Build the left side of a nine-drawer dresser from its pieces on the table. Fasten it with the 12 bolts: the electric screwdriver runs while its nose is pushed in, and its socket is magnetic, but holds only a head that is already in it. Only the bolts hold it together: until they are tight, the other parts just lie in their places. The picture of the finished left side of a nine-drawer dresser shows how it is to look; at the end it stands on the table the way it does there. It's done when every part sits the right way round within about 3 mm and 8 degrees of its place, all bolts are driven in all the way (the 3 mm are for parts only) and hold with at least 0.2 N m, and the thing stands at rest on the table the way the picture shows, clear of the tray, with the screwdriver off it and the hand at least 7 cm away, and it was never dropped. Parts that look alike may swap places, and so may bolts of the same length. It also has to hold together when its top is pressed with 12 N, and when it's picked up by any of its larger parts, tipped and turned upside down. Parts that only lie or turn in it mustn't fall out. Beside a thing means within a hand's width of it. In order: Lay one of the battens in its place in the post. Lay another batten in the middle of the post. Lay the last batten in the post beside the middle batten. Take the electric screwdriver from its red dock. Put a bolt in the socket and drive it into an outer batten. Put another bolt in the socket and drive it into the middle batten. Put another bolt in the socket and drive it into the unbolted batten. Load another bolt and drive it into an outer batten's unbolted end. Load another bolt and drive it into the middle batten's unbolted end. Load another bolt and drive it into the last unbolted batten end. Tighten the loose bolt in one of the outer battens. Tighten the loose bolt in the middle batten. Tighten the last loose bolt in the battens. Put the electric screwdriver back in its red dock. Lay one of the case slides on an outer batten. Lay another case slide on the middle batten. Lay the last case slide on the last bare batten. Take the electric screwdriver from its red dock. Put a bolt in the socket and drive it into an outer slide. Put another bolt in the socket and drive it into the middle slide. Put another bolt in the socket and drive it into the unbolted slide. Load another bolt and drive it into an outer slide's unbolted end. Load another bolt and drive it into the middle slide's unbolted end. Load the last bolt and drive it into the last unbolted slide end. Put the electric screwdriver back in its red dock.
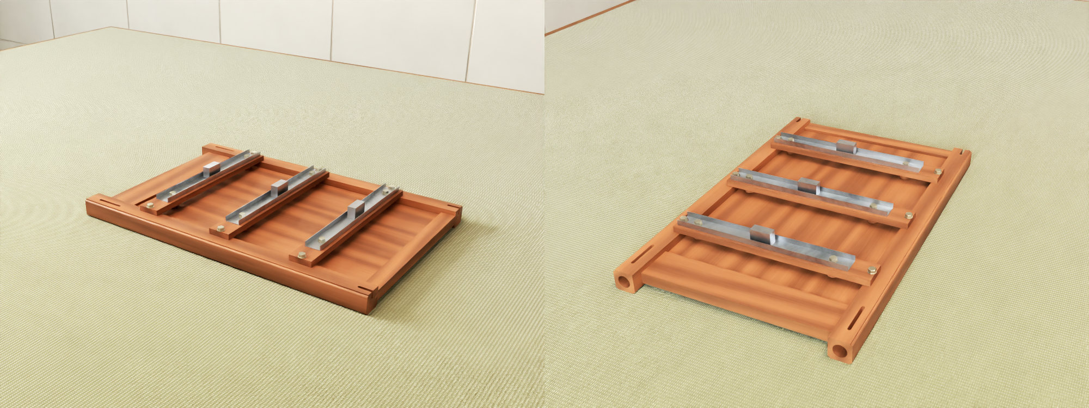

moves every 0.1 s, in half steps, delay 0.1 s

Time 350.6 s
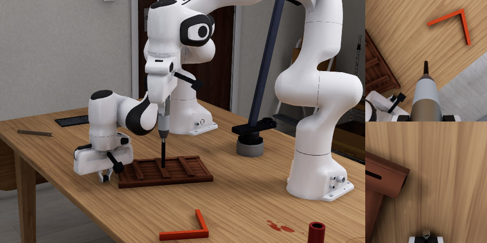C518 R442693685501600498419500441002e505571753 L491618634501600500481501402032e592533689

R499474502484500489500 L485488514500494500500
R499476504479500485500 L475480528500490500500
R499478504476500482500 L465472540500484500500
R497480503473502479500 L454466551500478500500e487502494
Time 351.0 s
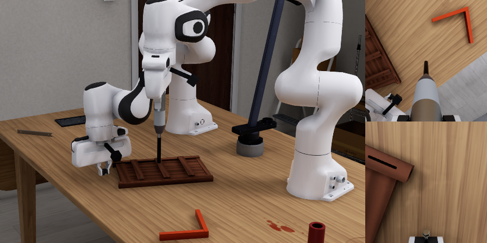C518 R442688685511598484419499441002e499564757 L486614640501600500489500401032e592533689

R499480504471502479500 L445466557501476498500
R498482506471502479500 L437474565500474500500
R497482503471500479500 L432484565500472500500
R497484503475500480500 L436490562502474501500
